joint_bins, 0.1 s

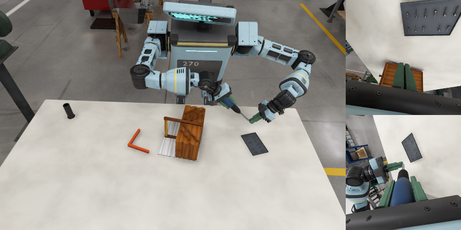R joints 110 13 -88 104 88 -47 90, 410 156 1021, -1 71 -71, 0 -71 -71, 34. L joints 76 76 -66 113 111 -62 115, 410 290 904, 1 -61 -80, 100 0 1, 2. Torso joints 439. Base. Camera 1283 -98 1823, -70 -4 -71, -5 100 0

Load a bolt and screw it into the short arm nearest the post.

128 128 128 128 128 128 128 1 129 128 128 129 127 128 130 0 128 128 128 128
